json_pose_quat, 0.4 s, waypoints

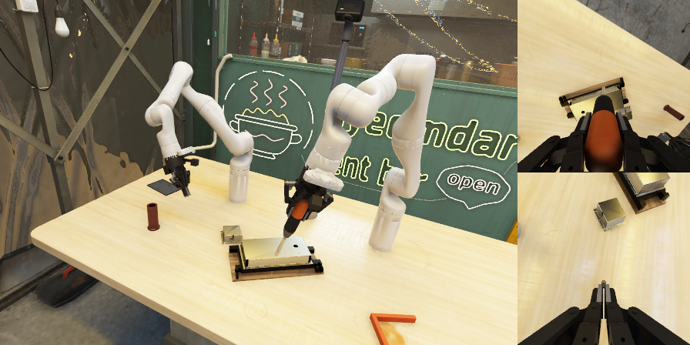R 331 -427 899, 6 44 -90, 97 18 16, 2. L 499 85 1069, -5 -26 -96, 38 -90 23, 35. Camera 1173 251 1484, -83 -36 -42, -43 90 8
{"right": {"position": [0.331, -0.427, 0.899], "rotation": [0.115, -0.610, -0.759, -0.195], "gripper": 0.002}, "left": {"position": [0.499, 0.085, 1.069], "rotation": [0.125, 0.973, 0.190, -0.050], "gripper": 0.035}}

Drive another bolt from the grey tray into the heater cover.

{"right": {"position": [0.414, -0.310, 0.887], "rotation": [0.197, -0.657, -0.672, -0.281], "gripper": 0.000}, "left": {"position": [0.512, -0.051, 1.058], "rotation": [0.197, 0.979, -0.044, -0.026], "gripper": 0.025}}
